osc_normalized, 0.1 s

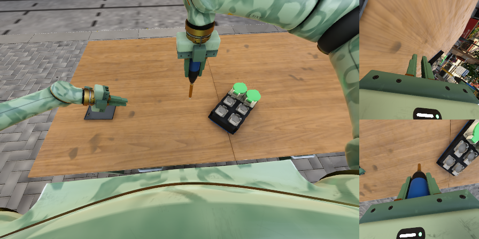R 472 -83 266, 2 0 -100, 0 -100 0, 36. L 497 229 91, 21 -75 -62, 33 -55 77, 13. Base. Camera 141 -5 563, 45 -4 -89, -9 -100 0

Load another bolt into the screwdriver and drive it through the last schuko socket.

[-0.003, -0.064, -0.006, 0.000, 0.000, 0.000, 0.52, 0.001, 0.070, -0.009, 0.034, 0.137, 0.147, 0.83, 0.000, 0.000, 0.000]
